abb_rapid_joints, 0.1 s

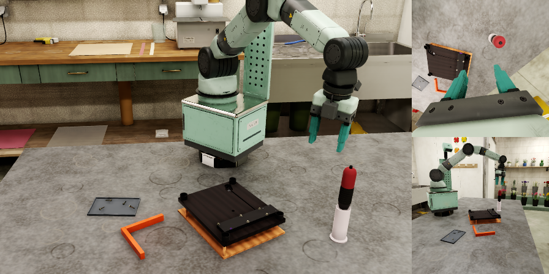R joints -66 47 -1 64 -1 73 60, 254 507 303, -1 -7 -100, -9 99 -7, 60. Camera 1141 840 712, -71 -58 -40, -63 78 0
MoveAbsJ [-65.7,46.7,-0.9,63.8,-0.9,73.2,60.5], vmax, fine, tool0;
g_MoveTo 60.3;

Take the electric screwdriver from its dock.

MoveAbsJ [-68.0,49.1,2.6,61.3,-2.7,71.0,52.2], vmax, fine, tool0;
